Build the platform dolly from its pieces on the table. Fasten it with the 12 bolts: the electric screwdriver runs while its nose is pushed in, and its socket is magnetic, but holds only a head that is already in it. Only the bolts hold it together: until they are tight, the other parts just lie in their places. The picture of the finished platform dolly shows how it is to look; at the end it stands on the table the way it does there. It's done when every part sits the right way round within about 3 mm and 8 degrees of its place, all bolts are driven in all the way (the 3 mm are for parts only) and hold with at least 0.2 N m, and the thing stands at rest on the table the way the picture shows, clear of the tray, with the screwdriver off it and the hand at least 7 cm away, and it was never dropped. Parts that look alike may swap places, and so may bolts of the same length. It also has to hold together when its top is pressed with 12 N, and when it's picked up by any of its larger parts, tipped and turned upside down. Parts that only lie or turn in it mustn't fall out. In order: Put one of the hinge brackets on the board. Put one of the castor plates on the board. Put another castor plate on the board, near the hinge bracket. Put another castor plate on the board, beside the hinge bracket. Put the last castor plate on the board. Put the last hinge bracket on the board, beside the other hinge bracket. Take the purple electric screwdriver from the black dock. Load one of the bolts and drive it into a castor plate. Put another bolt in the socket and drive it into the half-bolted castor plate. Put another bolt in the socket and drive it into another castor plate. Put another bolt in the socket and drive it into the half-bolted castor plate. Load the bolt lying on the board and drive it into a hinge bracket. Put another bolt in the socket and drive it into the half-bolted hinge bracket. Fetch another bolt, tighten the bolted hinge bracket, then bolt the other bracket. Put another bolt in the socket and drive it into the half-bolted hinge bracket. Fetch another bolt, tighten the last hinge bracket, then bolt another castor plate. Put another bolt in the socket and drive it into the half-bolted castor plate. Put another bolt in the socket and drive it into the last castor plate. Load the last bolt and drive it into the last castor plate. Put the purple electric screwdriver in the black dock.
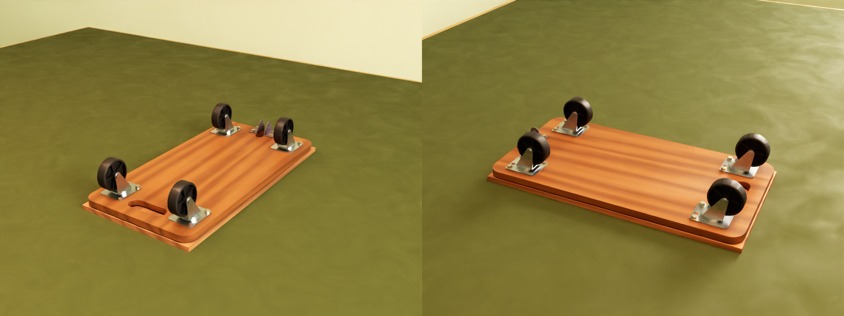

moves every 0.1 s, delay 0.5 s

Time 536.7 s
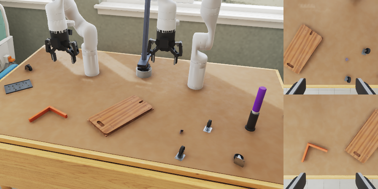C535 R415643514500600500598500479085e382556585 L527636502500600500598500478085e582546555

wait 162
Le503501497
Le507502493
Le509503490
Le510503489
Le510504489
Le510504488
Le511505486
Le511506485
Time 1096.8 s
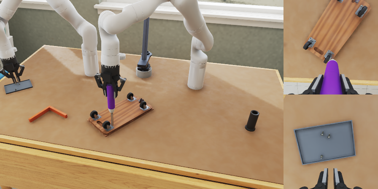C535 R323703567503600501596497528010e369564583 L469666484494600498597505478035e542573520

R501504499500500500500
hold
hold
hold
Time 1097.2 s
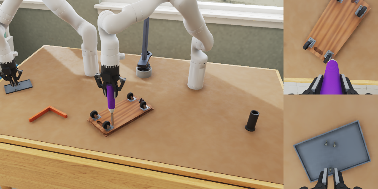C535 R319710569500600501599500516010e365567581 L469666484495600499598505478035e541573520

hold
hold
hold
hold
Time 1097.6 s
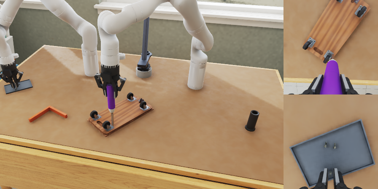C535 R319712569500600501599500516010e364568581 L469666484495600499598505478035e541573520

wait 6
R500501500500502500500 L500500500
R500503499500504500500 L500502500
R501506499500505500500 L500503499
R501507500500504500500 L500503499
R500507501
R500505500500501500500 L500500499
R500503500
R500502499500500500495 L501500500
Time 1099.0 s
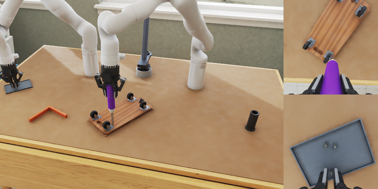C535 R319712569500600501599500513010e364569580 L469666484495600498598505478035e541573520

R500502500500500500495
R500502499500500500495 L500499502
L499499501
R501502500 L498499500
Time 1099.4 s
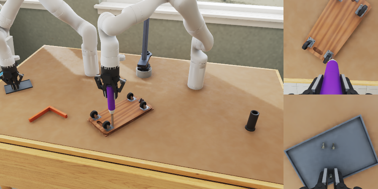C535 R319715569500600501600500509010e362570579 L469667484495600498598505478035e541574520

L499499499
hold
L501501500
hold
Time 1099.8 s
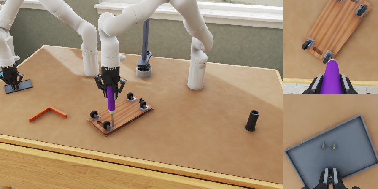C535 R319715568500600501600500509006e362570579 L469668484495600498598505478035e541574520

L500500500
hold
hold
hold
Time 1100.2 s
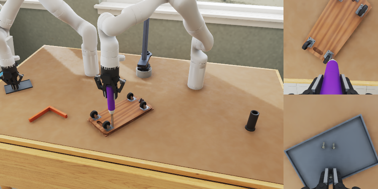C535 R319715568500600501600500509006e362570579 L468668484495600499598505478035e541574519

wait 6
R501501500
R501499500
R500497500
R498494502500499500500
R496493505500497500500
R495496509500496500500
R494500510500495500500
